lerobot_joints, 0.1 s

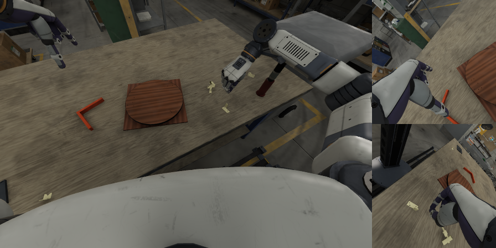R joints 73 54 -70 87 117 -92 -84, 501 -257 95, 0 1 -100, -45 89 1, 0, tips 16 45 119, 17 53 121, 6 44 70, -10 40 62, -21 39 56. L joints 97 64 -68 110 76 -90 44, 539 300 292, 0 0 -100, -100 0 0, 72, tips 15 12 123, 15 -106 124, 6 -43 74, -10 -40 66, -21 -39 60. Torso joints 578. Base. Camera 116 -8 512, 49 -6 -87, -13 -99 0
{"right_j1.pos": 73.0, "right_j2.pos": 54.2, "right_j3.pos": -70.0, "right_j4.pos": 87.0, "right_j5.pos": 117.0, "right_j6.pos": -92.0, "right_j7.pos": -84.0, "right_grip.pos": 0, "right_thumb_x.pos": 15.9, "right_thumb_y.pos": 44.7, "right_thumb_z.pos": 119.4, "right_index_x.pos": 17.5, "right_index_y.pos": 53.4, "right_index_z.pos": 120.9, "right_middle_x.pos": 6.5, "right_middle_y.pos": 43.7, "right_middle_z.pos": 70.2, "right_ring_x.pos": -9.6, "right_ring_y.pos": 40.2, "right_ring_z.pos": 62.1, "right_little_x.pos": -20.7, "right_little_y.pos": 39.2, "right_little_z.pos": 55.9, "left_j1.pos": 96.7, "left_j2.pos": 63.6, "left_j3.pos": -67.6, "left_j4.pos": 109.9, "left_j5.pos": 75.9, "left_j6.pos": -89.6, "left_j7.pos": 43.8, "left_grip.pos": 75, "left_thumb_x.pos": 15.1, "left_thumb_y.pos": 12.3, "left_thumb_z.pos": 123.0, "left_index_x.pos": 15.4, "left_index_y.pos": -105.6, "left_index_z.pos": 123.8, "left_middle_x.pos": 6.0, "left_middle_y.pos": -43.3, "left_middle_z.pos": 74.2, "left_ring_x.pos": -9.7, "left_ring_y.pos": -40.1, "left_ring_z.pos": 66.2, "left_little_x.pos": -21.5, "left_little_y.pos": -39.0, "left_little_z.pos": 59.8, "t1.pos": 578.2, "forward.pos": 0.0, "left.pos": 0.0, "turn_left.pos": 0.0}

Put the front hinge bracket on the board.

{"right_j1.pos": 70.6, "right_j2.pos": 53.7, "right_j3.pos": -70.5, "right_j4.pos": 86.3, "right_j5.pos": 115.4, "right_j6.pos": -90.7, "right_j7.pos": -86.1, "right_grip.pos": 0, "right_thumb_x.pos": 19.4, "right_thumb_y.pos": 67.7, "right_thumb_z.pos": 107.4, "right_index_x.pos": 21.5, "right_index_y.pos": 30.3, "right_index_z.pos": 108.9, "right_middle_x.pos": 6.5, "right_middle_y.pos": 43.6, "right_middle_z.pos": 68.0, "right_ring_x.pos": -9.6, "right_ring_y.pos": 40.2, "right_ring_z.pos": 59.9, "right_little_x.pos": -20.8, "right_little_y.pos": 39.3, "right_little_z.pos": 54.0, "left_j1.pos": 96.7, "left_j2.pos": 63.7, "left_j3.pos": -67.6, "left_j4.pos": 110.0, "left_j5.pos": 75.9, "left_j6.pos": -89.6, "left_j7.pos": 43.8, "left_grip.pos": 74, "left_thumb_x.pos": 15.1, "left_thumb_y.pos": 12.0, "left_thumb_z.pos": 123.1, "left_index_x.pos": 15.6, "left_index_y.pos": -105.7, "left_index_z.pos": 124.2, "left_middle_x.pos": 6.0, "left_middle_y.pos": -43.3, "left_middle_z.pos": 74.1, "left_ring_x.pos": -9.8, "left_ring_y.pos": -40.4, "left_ring_z.pos": 66.1, "left_little_x.pos": -21.3, "left_little_y.pos": -39.0, "left_little_z.pos": 59.7, "t1.pos": 578.3, "forward.pos": 0.0, "left.pos": 0.0, "turn_left.pos": 0.0}
